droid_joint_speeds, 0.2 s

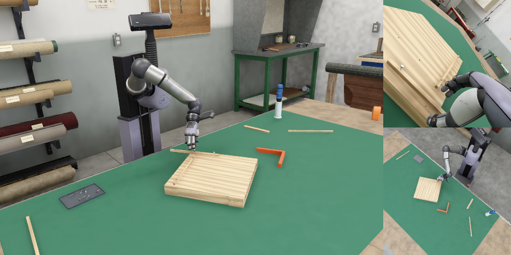R joints 132 32 27 110 -99 -73 141, 502 -245 72, 9 -4 -99, 29 -95 7, 43, tips 12 7 104, 20 63 105, 5 62 105, -8 34 56. Torso joints 664. Base. Camera 1247 -1236 654, -56 74 -37, 81 59 -4

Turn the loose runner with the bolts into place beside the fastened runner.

[0.00, 0.00, 0.00, 0.00, 0.00, 0.00, 0.00, 0.68, -0.001, 0.027, -0.002, 0.000, -0.002, 0.000, 0.000, -0.001, 0.000, 0.000, 0.000, 0.000, 0.000, 0.000, 0.000, 0.00]
